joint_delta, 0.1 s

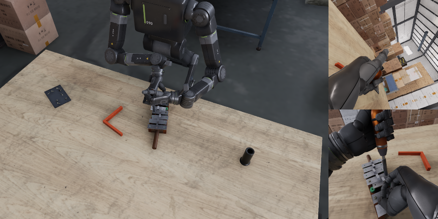R joints 29 4 -80 110 -21 -85 119, 343 154 54, 27 62 -74, 92 -39 1, 0, tips 18 40 106, 19 50 107, 7 45 64, -11 42 58, -22 42 52. L joints 8 24 -9 104 116 -51 22, 423 86 215, -21 -94 26, -97 24 6, 0, tips 66 -95 79, 22 -32 70, 5 -30 61, -11 -29 59, -29 -50 72. Torso joints 282. Base. Camera 1167 517 1083, -58 -25 -77, -40 91 1

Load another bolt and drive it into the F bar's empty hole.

Rt500503498i500498499r500500500l501499501 L500503499502497501504500t498499501i501497494m500497497r500498497l500500500 B500500500
